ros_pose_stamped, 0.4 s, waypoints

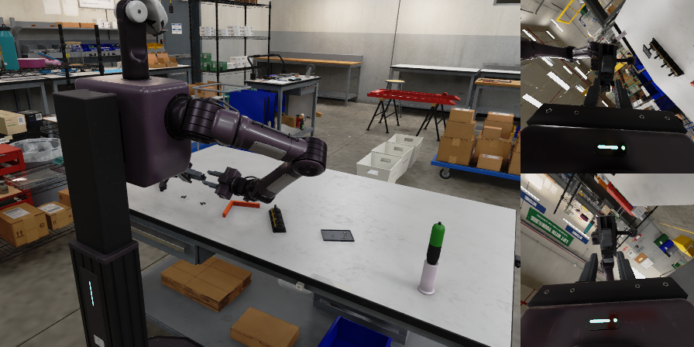R 377 32 190, 0 100 0, -71 0 -71, 33. L 377 71 188, 0 -100 0, 71 0 -71, 25. Base. Camera -655 -864 719, 79 51 -35, 55 -84 2
right_pose: {position: {x: 0.3773, y: 0.0318, z: 0.1901}, orientation: {x: -0.653, y: 0.270, z: 0.273, w: 0.652}}
right_gripper: {position: 0.0329}
left_pose: {position: {x: 0.3772, y: 0.0710, z: 0.1878}, orientation: {x: 0.270, y: 0.654, z: -0.653, w: 0.270}}
left_gripper: {position: 0.0246}
base: {forward: 0.0000, left: 0.0000, turn_left: 0.000}

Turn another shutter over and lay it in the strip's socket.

right_pose: {position: {x: 0.3760, y: 0.0510, z: 0.1880}, orientation: {x: -0.654, y: 0.270, z: 0.273, w: 0.652}}
right_gripper: {position: 0.0429}
left_pose: {position: {x: 0.3772, y: 0.0712, z: 0.1877}, orientation: {x: 0.270, y: 0.655, z: -0.652, w: 0.270}}
left_gripper: {position: 0.0131}
base: {forward: 0.0000, left: -0.0002, turn_left: 0.000}
